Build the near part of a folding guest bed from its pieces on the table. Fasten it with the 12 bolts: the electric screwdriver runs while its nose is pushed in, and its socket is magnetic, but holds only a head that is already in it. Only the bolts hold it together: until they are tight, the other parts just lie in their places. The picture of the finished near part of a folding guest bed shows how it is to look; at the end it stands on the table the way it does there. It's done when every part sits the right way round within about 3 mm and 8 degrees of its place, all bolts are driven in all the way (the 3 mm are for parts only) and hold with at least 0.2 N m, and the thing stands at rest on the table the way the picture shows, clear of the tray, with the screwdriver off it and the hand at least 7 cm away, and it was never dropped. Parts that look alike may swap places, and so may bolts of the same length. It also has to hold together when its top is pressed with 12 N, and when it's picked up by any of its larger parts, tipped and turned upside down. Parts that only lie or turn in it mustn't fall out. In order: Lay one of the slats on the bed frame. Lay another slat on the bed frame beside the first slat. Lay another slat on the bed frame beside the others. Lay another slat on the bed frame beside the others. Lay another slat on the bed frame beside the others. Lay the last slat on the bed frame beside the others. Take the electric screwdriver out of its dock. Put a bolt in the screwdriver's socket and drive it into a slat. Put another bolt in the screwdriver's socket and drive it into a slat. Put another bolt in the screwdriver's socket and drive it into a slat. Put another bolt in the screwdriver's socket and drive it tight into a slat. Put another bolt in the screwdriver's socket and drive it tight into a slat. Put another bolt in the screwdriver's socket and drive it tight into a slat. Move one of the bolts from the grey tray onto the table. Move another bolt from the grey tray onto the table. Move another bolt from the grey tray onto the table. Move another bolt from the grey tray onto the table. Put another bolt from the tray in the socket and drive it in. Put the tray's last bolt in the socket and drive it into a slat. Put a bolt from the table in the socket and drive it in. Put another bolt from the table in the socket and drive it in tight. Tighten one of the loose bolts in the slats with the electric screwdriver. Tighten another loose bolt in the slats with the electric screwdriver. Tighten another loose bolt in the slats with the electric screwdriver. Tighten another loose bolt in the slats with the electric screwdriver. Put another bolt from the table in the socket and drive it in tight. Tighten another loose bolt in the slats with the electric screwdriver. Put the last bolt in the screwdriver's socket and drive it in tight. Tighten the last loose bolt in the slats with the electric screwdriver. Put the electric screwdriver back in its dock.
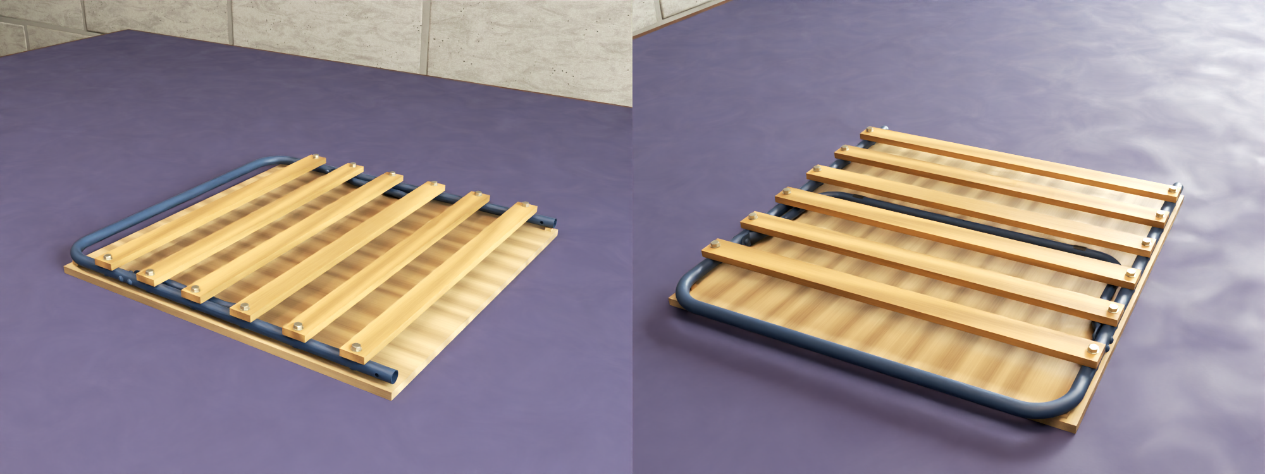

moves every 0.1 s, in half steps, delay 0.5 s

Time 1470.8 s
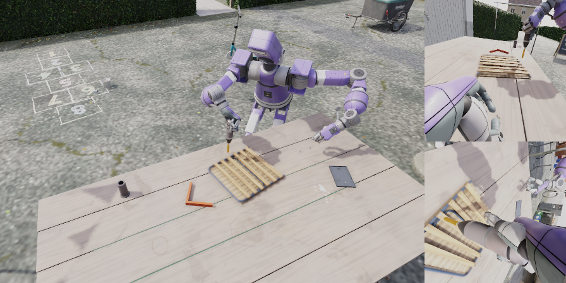C540 R519710510491563423591537519000t570593579i521538585m505539574r488543547e492709600 L641742542448577537558501582004t517467606i518439607m506457574r490460566e706680610

L531504472499438494500
L528508471500438491500e484456481
L527508467502438490500
L529512468505438487500
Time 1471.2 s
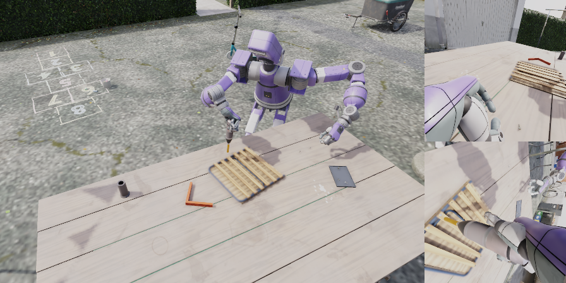C540 R519710510491563423591537519000t570593579i521538585m505539574r488543547e492709599 L647742535435575511516500599004t517467606i518439607m506457574r490460566e704670616

L530510466507440486500
L529512464508440485500
L527516463513442485500
L526520461515442484500e501544428
